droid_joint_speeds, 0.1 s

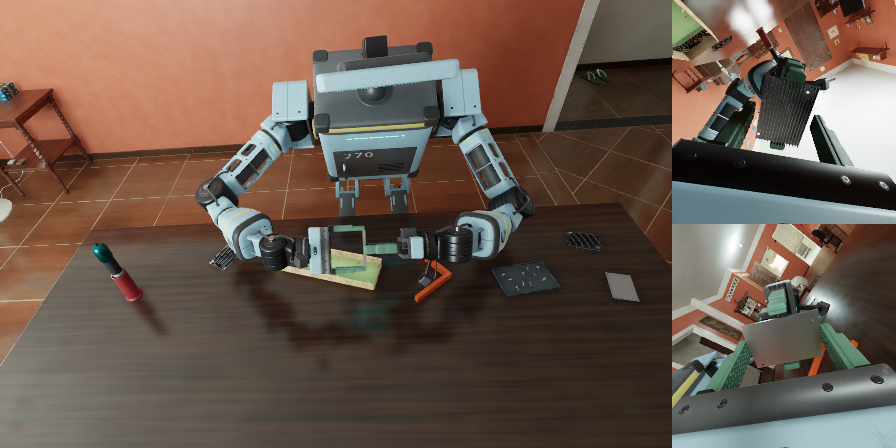R joints 96 46 -68 96 -23 44 -39, 543 -60 201, 1 100 0, 70 -1 -71, 85. L joints 84 26 -50 93 -55 45 73, 543 -40 200, -1 -100 0, 71 0 70, 68. Torso joints 321. Base. Camera 1164 -58 887, -72 -6 -69, -1 100 -8

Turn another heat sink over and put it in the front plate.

[0.00, 0.00, 0.00, 0.00, 0.00, 0.00, 0.00, 0.35, 0.00, 0.00, 0.00, 0.00, 0.00, 0.00, 0.00, 0.59, 0.000, 0.000, 0.000, 0.00]
